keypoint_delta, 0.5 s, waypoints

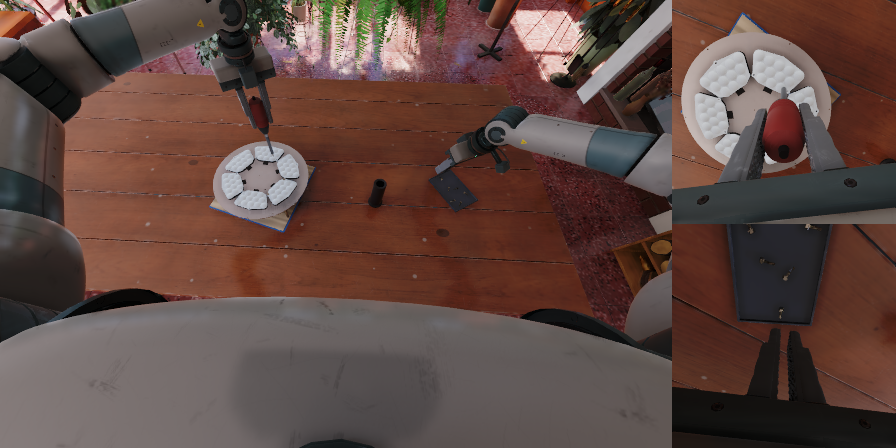R 360 658 523, -16 95 27, -91 -4 -40, 10. L -210 481 553, 0 100 0, 89 0 45, 36. Base. Camera 704, 0 90 43, 100 0 0

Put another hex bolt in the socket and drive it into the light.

R504511499509500503501502498 L500499500467500484532500516 B500500500
